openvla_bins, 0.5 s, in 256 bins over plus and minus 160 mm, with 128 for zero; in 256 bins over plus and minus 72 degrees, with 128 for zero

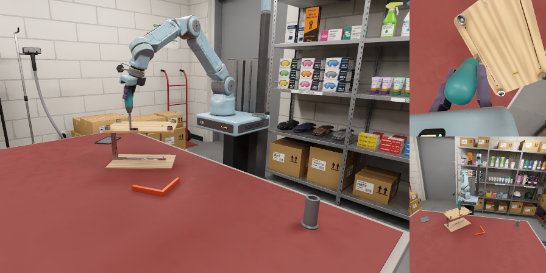R -317 -176 1134, -33 88 34, 30 -25 92, 34. Base. Camera 450, 1 -97 -26

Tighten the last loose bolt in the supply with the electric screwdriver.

128 133 129 128 128 128 0 128 128 128
